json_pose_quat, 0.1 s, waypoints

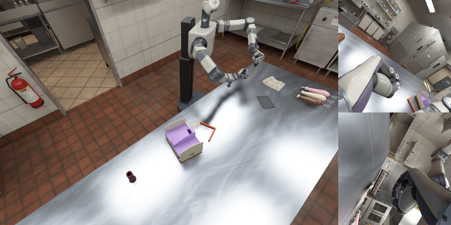R 535 -35 100, 92 35 -19, -35 93 3, 0, tips 17 39 106, 19 51 108, 7 44 70, -10 41 63, -21 40 56. L 540 -112 303, -23 -97 -9, -97 24 -3, 0, tips 17 -32 122, 21 -40 122, 5 -34 118, -10 -39 75, -22 -37 73. Base. Camera 530 -1477 1075, -36 56 -75, 88 47 -7
{"right": {"position": [0.535, -0.035, 0.100], "rotation": [0.624, -0.129, 0.760, 0.126], "gripper": 0.000, "thumb": [0.017, 0.039, 0.106], "index": [0.019, 0.051, 0.108], "middle": [0.007, 0.044, 0.070], "ring": [-0.010, 0.041, 0.063], "little": [-0.021, 0.040, 0.056]}, "left": {"position": [0.540, -0.112, 0.303], "rotation": [0.524, 0.446, -0.587, 0.427], "gripper": 0.000, "thumb": [0.017, -0.032, 0.122], "index": [0.021, -0.040, 0.122], "middle": [0.005, -0.034, 0.118], "ring": [-0.010, -0.039, 0.075], "little": [-0.022, -0.037, 0.073]}, "base": [0.000, 0.000, 0.000]}

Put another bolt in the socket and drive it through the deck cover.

{"right": {"position": [0.536, -0.036, 0.102], "rotation": [0.623, -0.123, 0.762, 0.128], "index": [0.019, 0.050, 0.107], "middle": [0.006, 0.044, 0.072], "little": [-0.021, 0.040, 0.057]}, "left": {"position": [0.538, -0.119, 0.297], "rotation": [0.544, 0.462, -0.557, 0.425], "thumb": [0.024, -0.051, 0.115], "index": [0.015, -0.025, 0.112], "middle": [0.004, -0.033, 0.117], "ring": [-0.010, -0.040, 0.066], "little": [-0.022, -0.039, 0.060]}, "base": [0.000, 0.000, 0.001]}
